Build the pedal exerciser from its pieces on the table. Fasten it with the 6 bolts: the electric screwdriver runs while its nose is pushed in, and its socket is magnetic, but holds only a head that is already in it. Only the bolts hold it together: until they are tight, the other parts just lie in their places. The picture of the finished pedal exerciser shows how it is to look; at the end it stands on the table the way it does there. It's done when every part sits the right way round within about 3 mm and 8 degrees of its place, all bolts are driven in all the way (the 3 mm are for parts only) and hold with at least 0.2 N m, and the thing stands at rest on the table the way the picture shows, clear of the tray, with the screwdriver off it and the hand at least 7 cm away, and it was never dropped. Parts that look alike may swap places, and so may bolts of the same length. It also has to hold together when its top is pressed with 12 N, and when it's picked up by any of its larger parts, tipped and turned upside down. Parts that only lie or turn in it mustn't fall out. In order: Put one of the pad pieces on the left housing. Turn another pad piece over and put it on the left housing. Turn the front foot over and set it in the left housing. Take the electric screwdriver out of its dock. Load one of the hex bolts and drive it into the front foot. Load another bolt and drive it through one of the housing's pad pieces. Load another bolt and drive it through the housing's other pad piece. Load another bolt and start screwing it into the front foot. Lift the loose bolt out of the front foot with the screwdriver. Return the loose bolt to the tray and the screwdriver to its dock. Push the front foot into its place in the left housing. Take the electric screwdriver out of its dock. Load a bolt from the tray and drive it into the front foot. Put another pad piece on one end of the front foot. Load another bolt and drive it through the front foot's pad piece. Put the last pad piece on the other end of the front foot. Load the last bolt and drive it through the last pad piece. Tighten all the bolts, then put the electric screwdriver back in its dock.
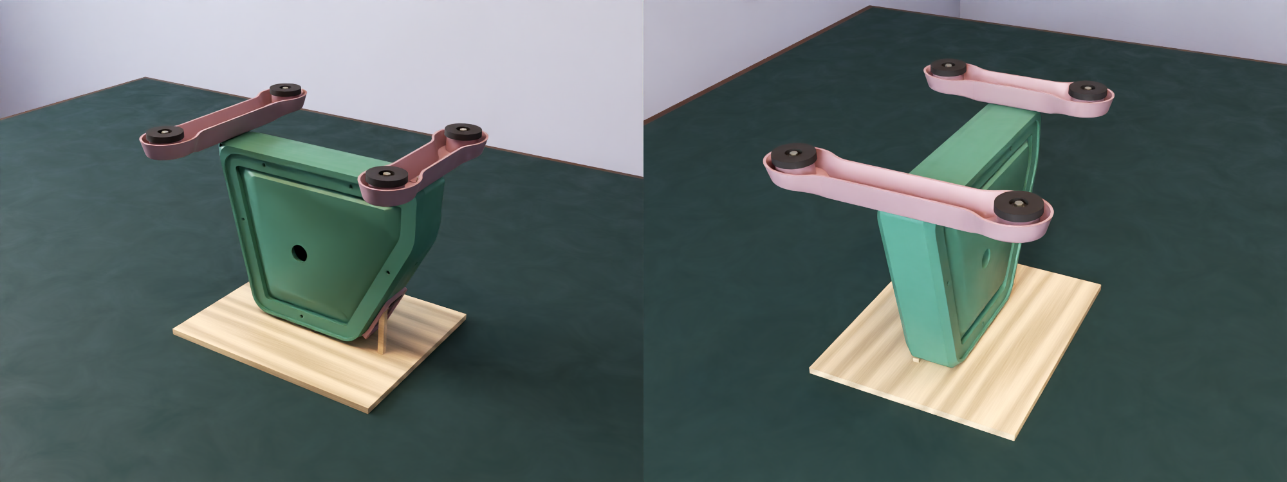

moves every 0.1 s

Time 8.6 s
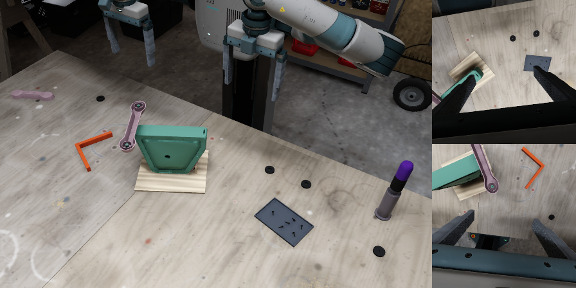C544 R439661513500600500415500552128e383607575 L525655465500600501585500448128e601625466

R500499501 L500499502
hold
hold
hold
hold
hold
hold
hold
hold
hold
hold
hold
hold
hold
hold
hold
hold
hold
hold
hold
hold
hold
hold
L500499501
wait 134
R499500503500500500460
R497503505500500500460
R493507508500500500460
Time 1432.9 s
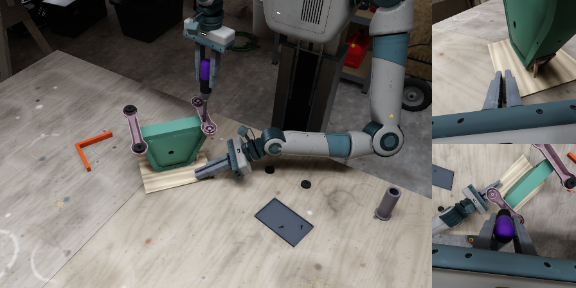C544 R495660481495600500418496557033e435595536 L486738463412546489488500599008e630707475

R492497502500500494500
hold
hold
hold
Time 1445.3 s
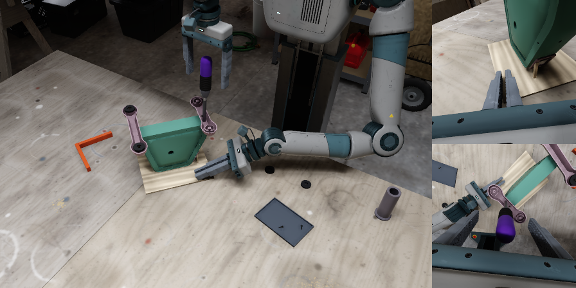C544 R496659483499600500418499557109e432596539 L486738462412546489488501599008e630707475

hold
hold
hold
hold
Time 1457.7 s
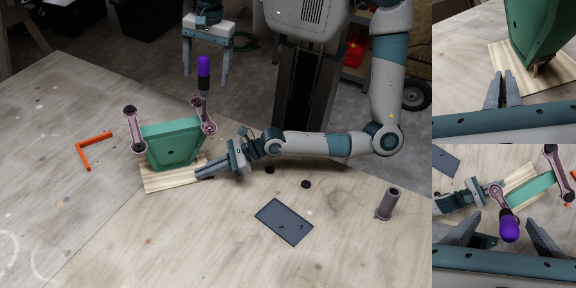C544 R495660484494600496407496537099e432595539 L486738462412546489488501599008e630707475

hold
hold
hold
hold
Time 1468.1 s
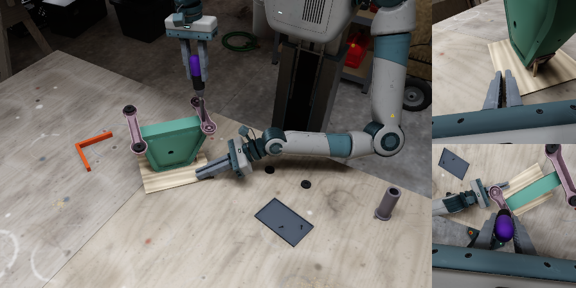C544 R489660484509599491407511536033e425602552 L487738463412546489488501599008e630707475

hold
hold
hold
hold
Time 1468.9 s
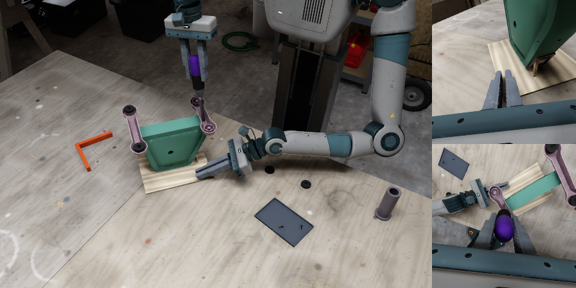C544 R489659484509599491408512536033e425602553 L487738463412546489488501599008e630707475

R487504501502500497500
R486504502
R485504502
R485505502
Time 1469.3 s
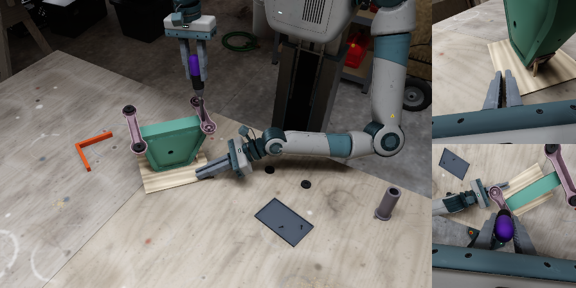C544 R489659485509599491407512536033e424602553 L487738463412546489488501599008e630707475

hold
hold
hold
hold
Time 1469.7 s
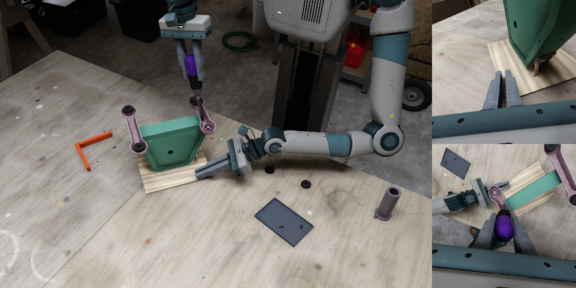C544 R487660485513599491408516536033e423603556 L486738463412546489488501599008e630707475

hold
hold
hold
hold
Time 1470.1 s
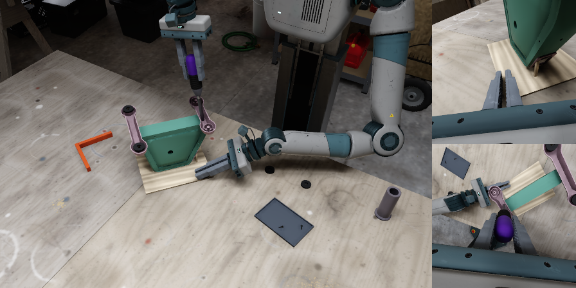C544 R487660485513599491408515536033e423603555 L486738463412546489488501599008e630707475

hold
hold
hold
R492504499502500499500
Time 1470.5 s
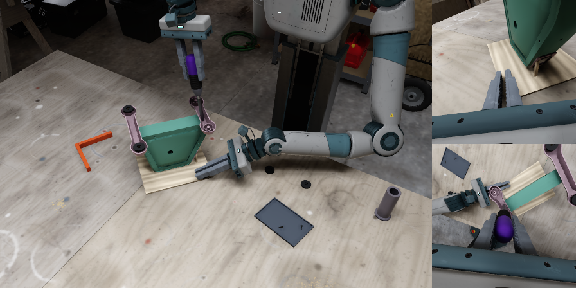C544 R487660485513599491408515536033e423603555 L487738463412546489488501599008e630707475

R492504499501500496500
R491504499500500494500
R490504500
hold
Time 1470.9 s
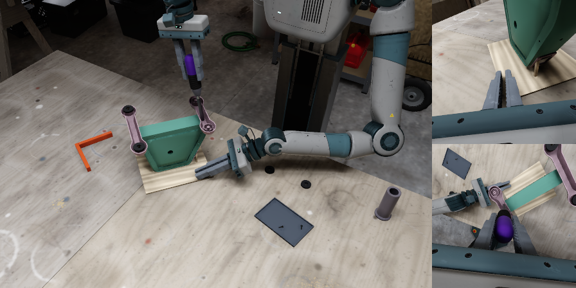C544 R486660485515598490408517536033e423604557 L487738463412546489488501599008e630707475

R491504500
hold
hold
hold
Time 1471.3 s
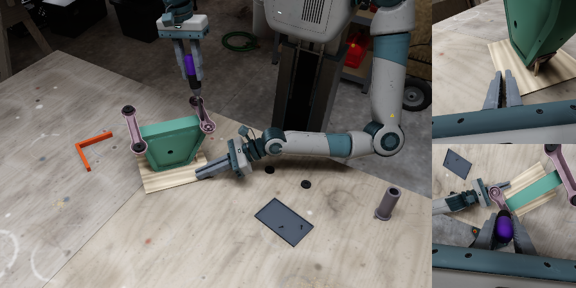C544 R486660485515598490408518536033e422604558 L487738463412546489488501599008e630707475

hold
hold
hold
hold
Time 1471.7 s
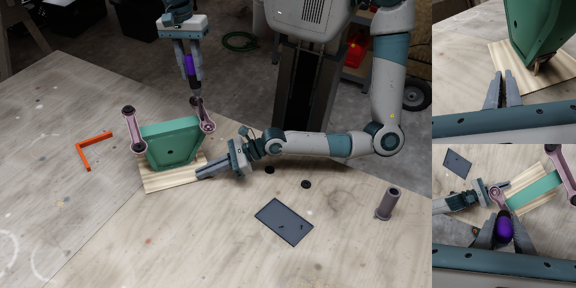C544 R486660485515598490408518536033e422604558 L487738463412546489488501599008e630707475

R492505500
R493504500
hold
R492504500
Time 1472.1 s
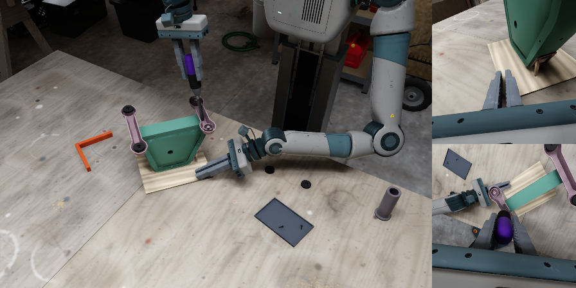C544 R486660485516598490408518536033e422604558 L487738463412546489488501599008e630707475

R491504501500500495500
R490504501500500494500
R489505502
R489506502
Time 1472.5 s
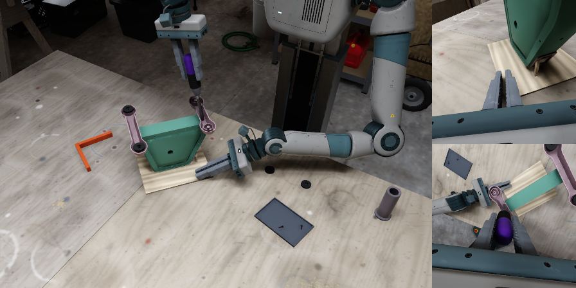C544 R485660486517598490409519536034e422605559 L487738463412546489488501599008e630707475

R489505501
Re497502509
hold
hold
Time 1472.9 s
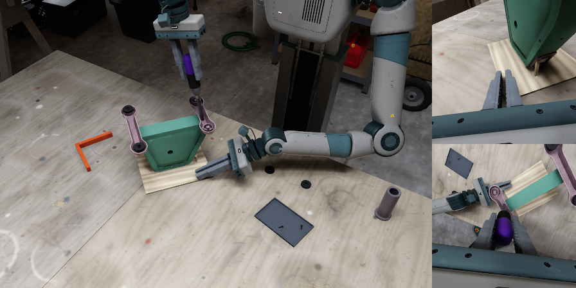C544 R485660486518598490409520536034e422605560 L487738463412546489488501599008e630707475

hold
R494505501
R496504500
hold
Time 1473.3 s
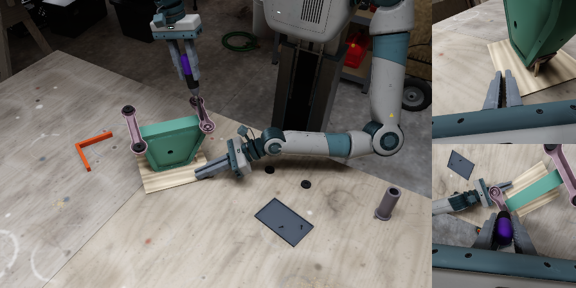C544 R484660486520597489410523536033e421606562 L486738463412546489488501599008e630707475

hold
hold
hold
R497503500502500500500
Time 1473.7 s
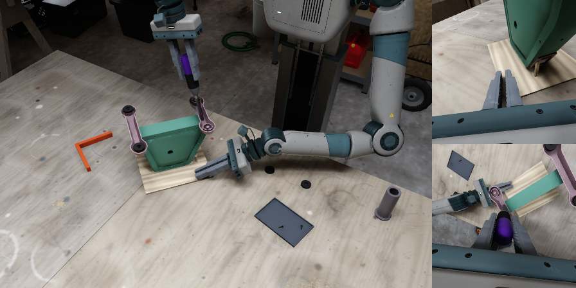C544 R484660486520597488410523536033e421606562 L486738463412546489488501599008e630707475

R500502499503500502500
R503501498504500504500
R506501497505499506500
R507501496506499507500
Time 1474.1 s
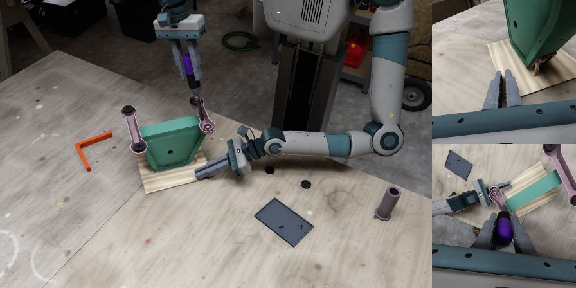C544 R485660485517598490409519536033e422604559 L486738463412546489488501599008e630707475

R508501496506500507500
R509502497506500507500
R510501498505500507500
R511501498505500508500
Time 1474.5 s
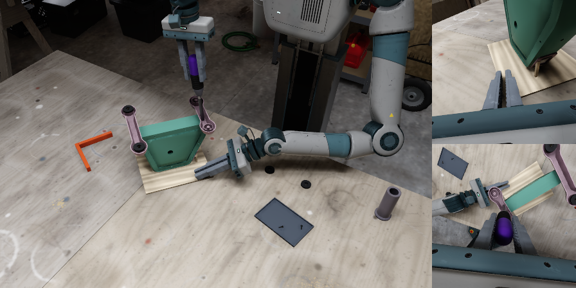C544 R488659484509599493408511537033e425601552 L486738463412546489488501599008e630707475

R510501497506499507500
R509501495506500506500
R508502495505500505500
R507502497504500504500
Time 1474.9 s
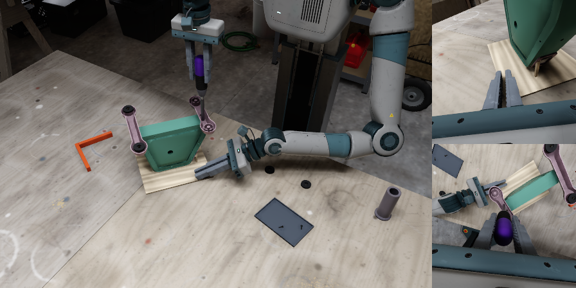C544 R491659483501600497407502537033e429598544 L486738463412546489488501599008e630707475

hold
hold
R501503499502500500500
R500502499
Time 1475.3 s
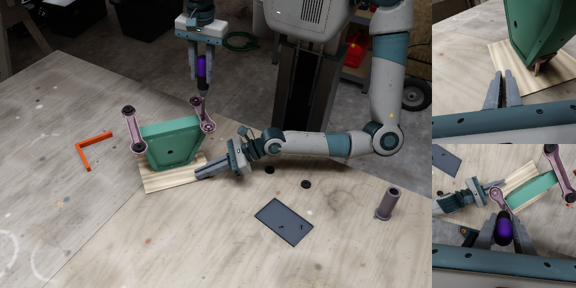C544 R492659483499600498407500537033e431597541 L486738463412546489488501599008e630707475

hold
hold
R500502499
hold
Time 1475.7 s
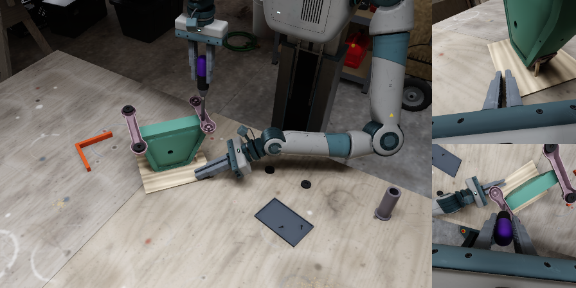C544 R492659483499600498407500537033e431597541 L486738463412546489488501599008e630707475

hold
hold
R500503499
R500502499
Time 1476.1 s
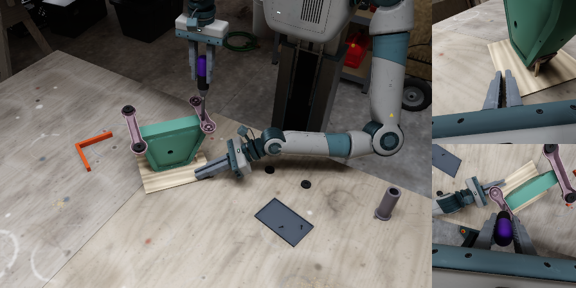C544 R492659482499600498407499537033e431597541 L486738463412546489488501599008e630707475

hold
hold
hold
hold
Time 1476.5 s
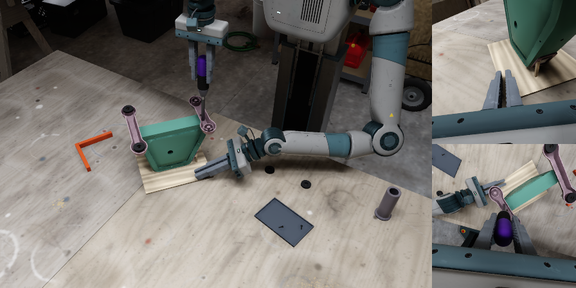C544 R492659483499600498407499537033e431597541 L486738463412546489488501599008e630707475

hold
hold
hold
hold
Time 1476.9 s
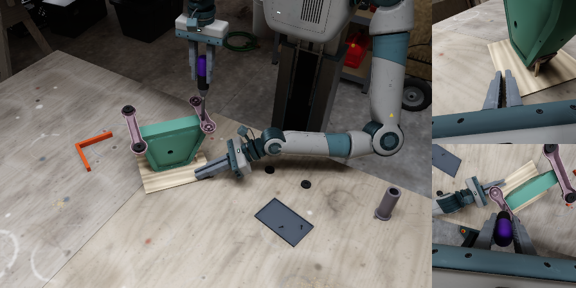C544 R492659483499600498407499537033e431597541 L486738463412546489488501599008e630707475

hold
hold
hold
hold
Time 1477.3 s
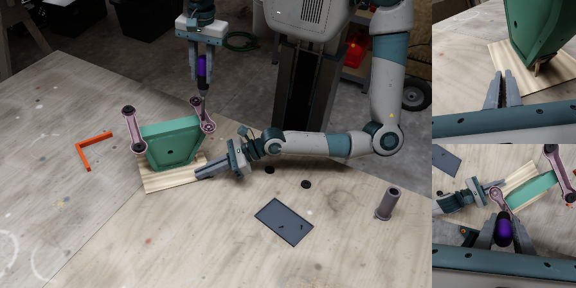C544 R492659482499600499407500537032e431597541 L486738463412546489488501599008e630707475

hold
hold
hold
hold
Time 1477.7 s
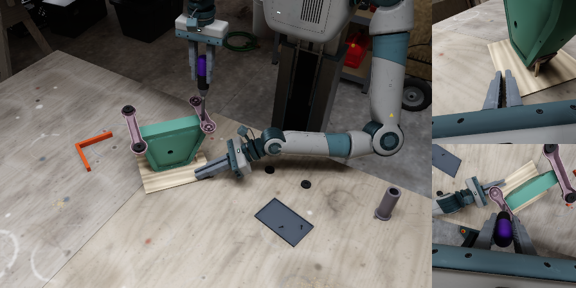C544 R492659482499600498407499537033e431597541 L486738463412546489488501599008e630707475

hold
hold
hold
hold
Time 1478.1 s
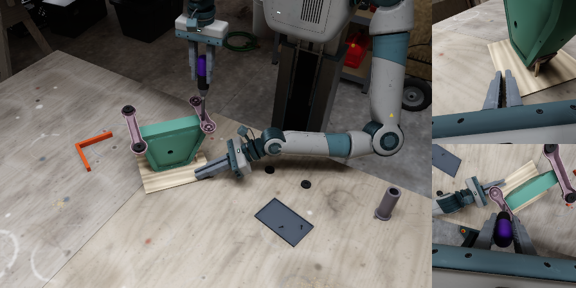C544 R492659482499600499407499537033e431597541 L486738463412546489488501599008e630707475

hold
hold
hold
hold
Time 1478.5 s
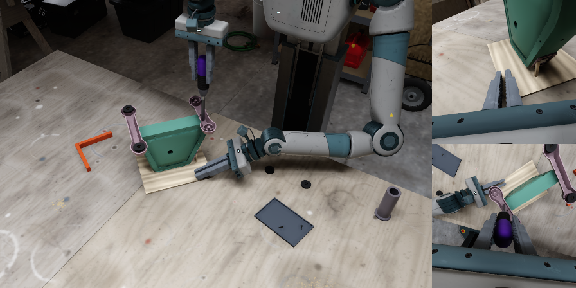C544 R492659482499600499407499537033e431597541 L486738463412546489488501599008e630707475

hold
hold
hold
hold
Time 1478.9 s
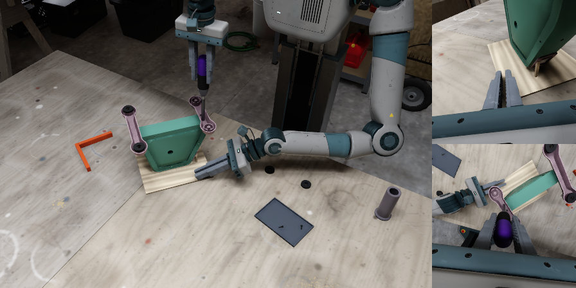C544 R492659482499600499407499537032e431597541 L486738463412546489488501599008e630707475

hold
hold
hold
hold
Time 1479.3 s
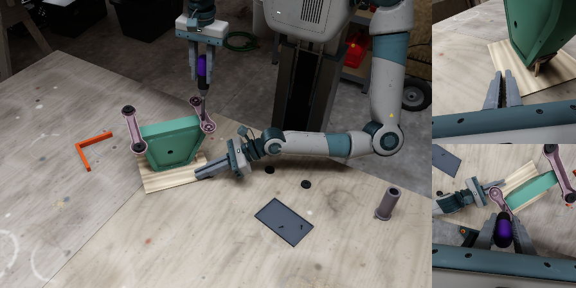C544 R492659482499600498407499537033e431597541 L486738463412546489488501599008e630707475

hold
hold
hold
hold
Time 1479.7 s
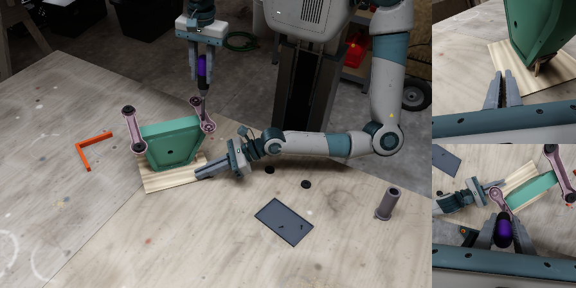C544 R492659482499600499407499537032e431597541 L486738463412546489488501599008e630707475

hold
hold
hold
R500502500
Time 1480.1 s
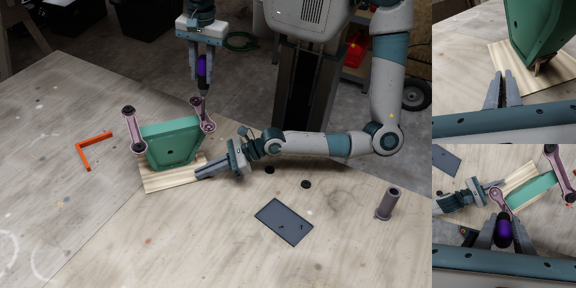C544 R492659482499600499407499537033e431597541 L486738463412546489488501599008e630707475

hold
hold
hold
hold
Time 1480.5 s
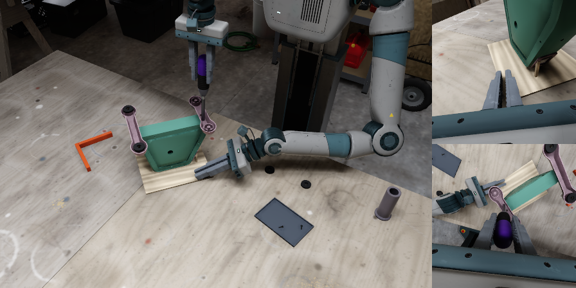C544 R492659482499600499407499537033e431597541 L486738463412546489488501599008e630707475

hold
hold
hold
hold
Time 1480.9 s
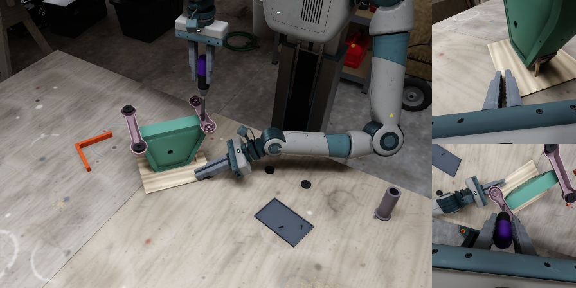C544 R492659482499600499407499537033e431597541 L486738463412546489488501599008e630707475

hold
hold
R500501499
hold
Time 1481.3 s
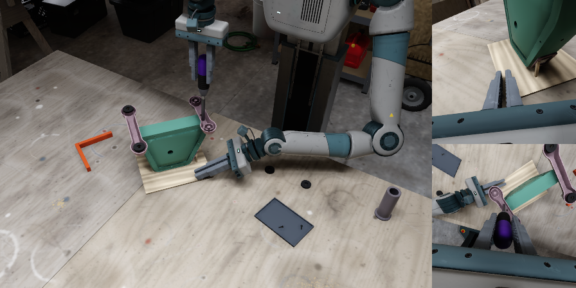C544 R492659482499600499407499537033e431597541 L486738463412546489488501599008e630707475

hold
hold
hold
hold
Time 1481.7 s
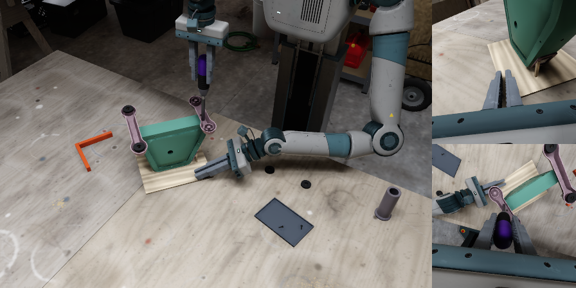C544 R492659482499600499407499537033e431597540 L486738463412546489488501599008e630707475

hold
hold
hold
hold
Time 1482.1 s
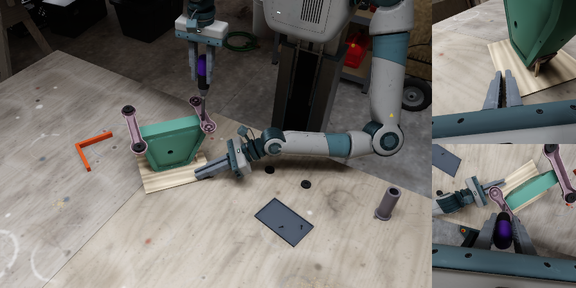C544 R492659482499600499407499537033e431597540 L486738463412546489488501599008e630707475

hold
R500502500
R500501500
hold
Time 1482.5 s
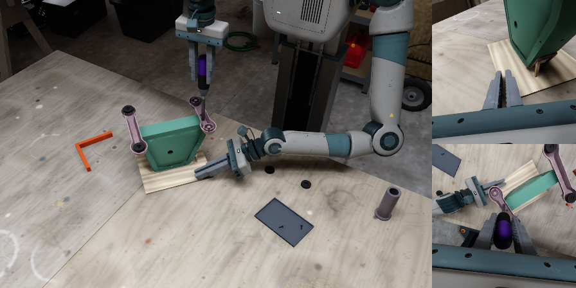C544 R492659482499600499407499537033e431597540 L486738463412546489488501599008e630707475

hold
hold
hold
hold
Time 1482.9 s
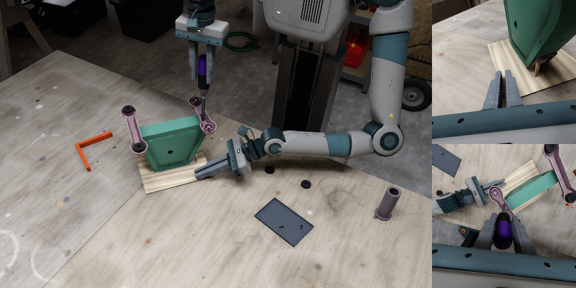C544 R492659482499600499407499537032e431597541 L486738463412546489488501599008e630707475

hold
hold
hold
hold
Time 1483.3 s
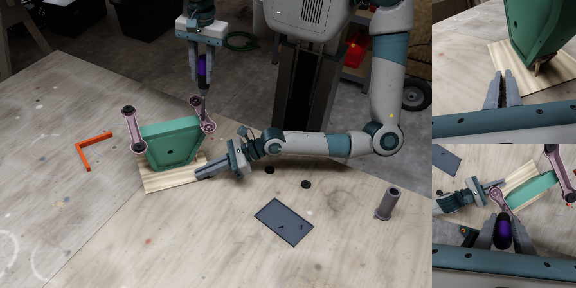C544 R492659482499600499407499537033e431597540 L486738463412546489488501599008e630707475

R500502500
R500501499
hold
hold
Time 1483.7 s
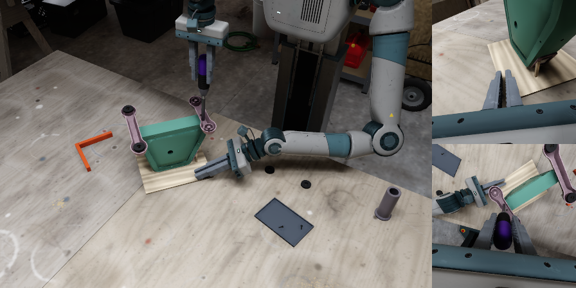C544 R492659482499600499407499537033e431597540 L486738463412546489488501599008e630707475

hold
hold
hold
hold
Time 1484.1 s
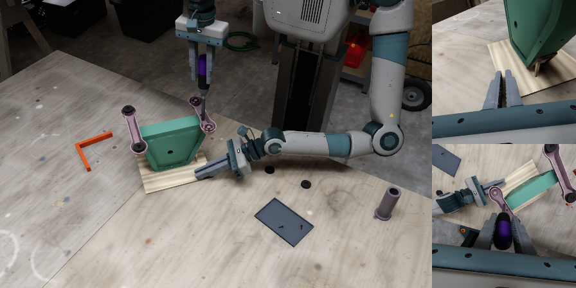C544 R492659482499600499407499537033e431597540 L486738463412546489488501599008e630707475

hold
hold
hold
hold
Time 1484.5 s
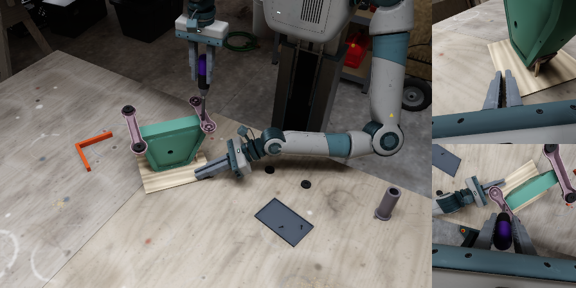C544 R492659482499600499407499537032e431597540 L486738463412546489488501599008e630707475

hold
hold
hold
hold
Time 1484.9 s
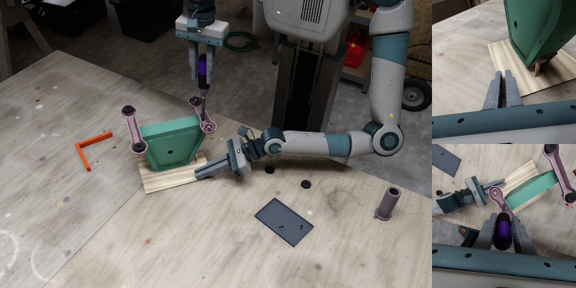C544 R492659482499600499407499537033e431597540 L486738463412546489488501599008e630707475

hold
hold
hold
hold
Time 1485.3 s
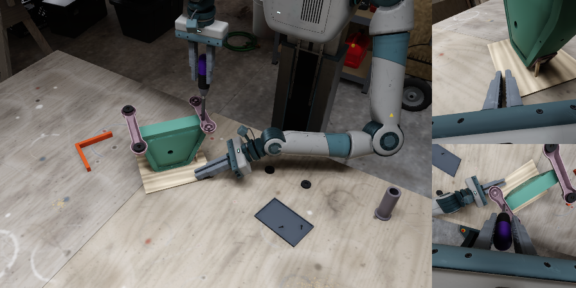C544 R492659482499600499407499537033e431597540 L486738463412546489488501599008e630707475

hold
hold
R500501500
hold
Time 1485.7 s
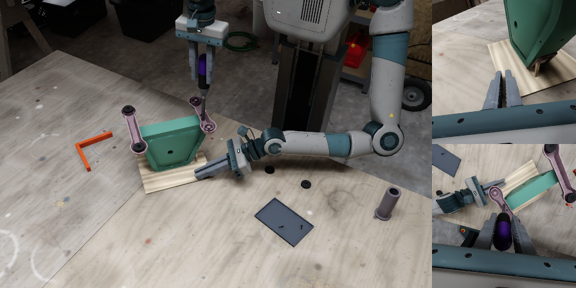C544 R492659482499600499407499537033e431597540 L486738463412546489488501599008e630707475

hold
hold
hold
hold
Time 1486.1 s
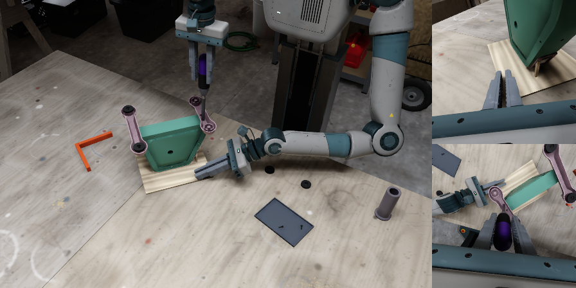C544 R492659482499600499407499537032e431597540 L486738463412546489488501599008e630707475

hold
hold
hold
hold
